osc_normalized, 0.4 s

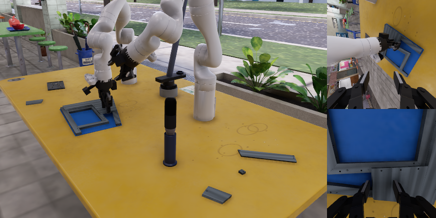R 393 27 39, -5 -11 -99, -13 -98 11, 51. L 424 206 256, 15 -81 -57, -9 56 -82, 54. Camera 914 1144 536, -56 -73 -39, -79 61 0

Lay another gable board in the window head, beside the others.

[0.018, 0.064, 0.011, 0.132, -0.077, 0.003, -0.20, 0.000, 0.000, 0.000, 0.000, 0.000, 0.000, -0.27]
